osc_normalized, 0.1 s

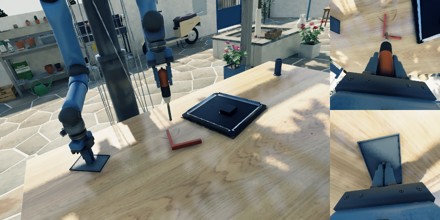R 400 -322 779, 0 0 -100, -75 66 0, 8. L 512 37 1046, 22 -9 -97, 38 92 0, 38. Base. Camera 1183 -272 1342, -80 35 -49, 47 87 -16

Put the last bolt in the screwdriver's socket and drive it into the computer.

[0.000, 0.000, 0.000, 0.000, 0.000, 0.000, 0.81, 0.000, 0.000, 0.000, 0.000, 0.000, 0.000, 0.37, 0.000, 0.000, 0.000]
